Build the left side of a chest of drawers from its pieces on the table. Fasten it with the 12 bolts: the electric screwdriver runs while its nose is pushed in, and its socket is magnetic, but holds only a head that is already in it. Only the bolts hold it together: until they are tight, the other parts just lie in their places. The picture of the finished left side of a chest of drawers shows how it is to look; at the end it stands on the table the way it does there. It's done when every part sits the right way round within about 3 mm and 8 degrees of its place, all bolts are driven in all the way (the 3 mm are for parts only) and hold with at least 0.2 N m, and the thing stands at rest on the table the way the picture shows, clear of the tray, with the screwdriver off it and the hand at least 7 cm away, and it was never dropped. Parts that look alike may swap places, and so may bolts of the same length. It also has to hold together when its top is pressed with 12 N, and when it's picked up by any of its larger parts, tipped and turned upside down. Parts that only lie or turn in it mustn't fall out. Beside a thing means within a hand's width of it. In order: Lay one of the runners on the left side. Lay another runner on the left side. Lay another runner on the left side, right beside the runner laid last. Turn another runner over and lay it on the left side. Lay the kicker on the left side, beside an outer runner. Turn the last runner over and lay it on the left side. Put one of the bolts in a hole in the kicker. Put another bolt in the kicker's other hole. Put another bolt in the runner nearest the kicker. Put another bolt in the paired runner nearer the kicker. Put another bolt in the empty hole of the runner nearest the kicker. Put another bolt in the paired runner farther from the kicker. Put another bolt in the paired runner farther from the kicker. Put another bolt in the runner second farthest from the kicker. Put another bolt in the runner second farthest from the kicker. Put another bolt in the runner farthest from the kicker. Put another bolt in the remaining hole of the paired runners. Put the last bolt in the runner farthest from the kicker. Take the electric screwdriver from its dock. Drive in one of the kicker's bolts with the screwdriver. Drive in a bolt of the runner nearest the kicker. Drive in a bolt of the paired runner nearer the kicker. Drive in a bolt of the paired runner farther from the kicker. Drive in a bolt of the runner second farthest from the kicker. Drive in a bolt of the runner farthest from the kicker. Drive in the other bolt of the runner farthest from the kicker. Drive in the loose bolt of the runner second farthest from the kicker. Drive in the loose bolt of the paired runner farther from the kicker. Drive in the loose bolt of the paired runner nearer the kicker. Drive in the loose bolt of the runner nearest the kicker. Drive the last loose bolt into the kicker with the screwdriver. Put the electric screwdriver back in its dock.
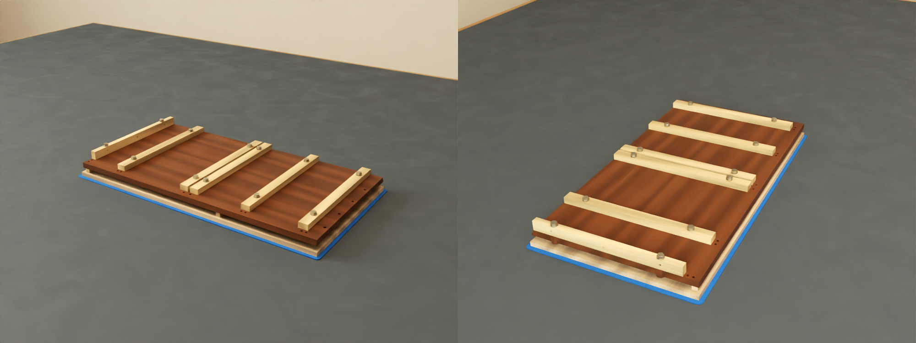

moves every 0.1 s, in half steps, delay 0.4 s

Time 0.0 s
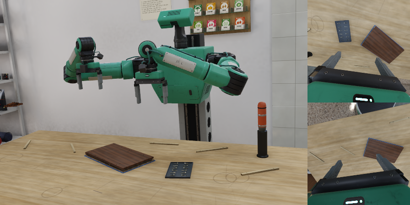C511 R418556654500600500591500458110e379541729 L494565581501600500409500542110e579549585

R503498501 L503498501
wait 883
L506500499
L520504495500502500500e522490496
Re500500496 L539510488500504500500e548478494
L562516477500506500500e575466495
L580520472501508502460e597456498
Re500506496 L592528469500510500460e605456505
L594526465500510500460e601460511
L594526465500510500460
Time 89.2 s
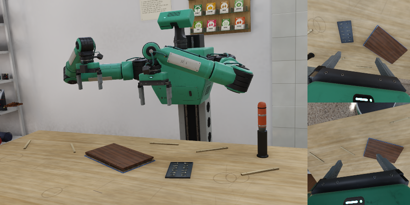C511 R418556654500600500591500458110e379542728 L500567579501600500410501544110e585547585

L593526466501510502460e584508517
L594530465500510500500
L594528465500510500500
L593528468500508500500
L593530468500508500500
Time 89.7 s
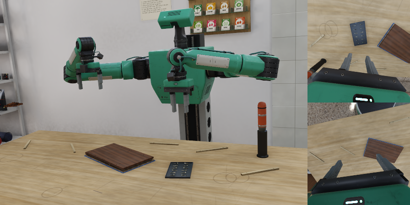C511 R418556654500600500591500458110e379541729 L525575569500600500415500553033e612537586

L593528466500510500500e563508529
L590528465499510498500
L590528465499510498500
L591528467500510500500
L591530467500510500500
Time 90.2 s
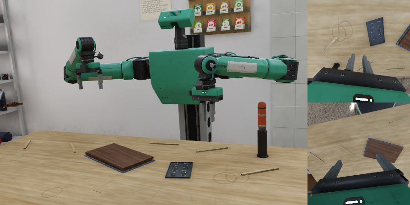C511 R418556654500600500591500458110e379542729 L551584559499600500420499560024e635542593

L591532467500510500500
L591534467500508500500
L591532467499508498500
L591532467499510498500
L589532468498510501500
